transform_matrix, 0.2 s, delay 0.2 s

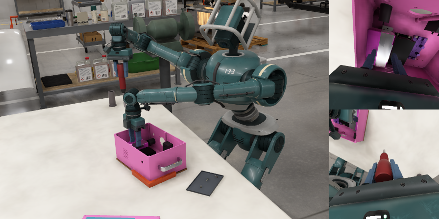R 420 -341 328, 1 2 -100, 50 -87 -1, 34. L 517 -129 86, 1 0 -100, 8 100 0, 43. Base. Camera 1348 1114 833, -58 -72 -38, -76 64 -5
right matrix: 0.869 0.495 0.013 0.420 0.495 -0.869 0.019 -0.341 0.021 -0.009 -1.000 0.328; gripper: 0.034
left matrix: -0.997 0.081 0.011 0.517 0.081 0.997 0.000 -0.129 -0.011 0.001 -1.000 0.086; gripper: 0.043
base: 0.000 0.000 0.000

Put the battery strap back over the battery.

right matrix: 0.869 0.495 0.014 0.419 0.495 -0.869 0.018 -0.341 0.021 -0.009 -1.000 0.329; gripper: 0.000
left matrix: -0.997 0.081 0.011 0.535 0.081 0.997 -0.001 -0.123 -0.011 0.000 -1.000 0.102
